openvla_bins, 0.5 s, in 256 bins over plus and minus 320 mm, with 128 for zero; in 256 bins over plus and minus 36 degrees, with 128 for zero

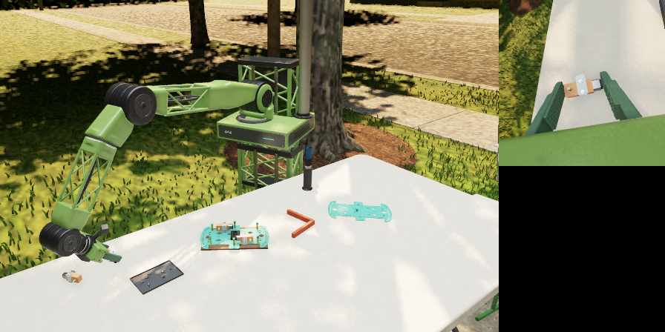R -473 303 1427, 35 36 86, 77 41 -48, 62. Base. Camera 1641, -2 -91 -41

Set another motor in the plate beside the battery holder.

128 124 125 143 151 193 119 128 128 128
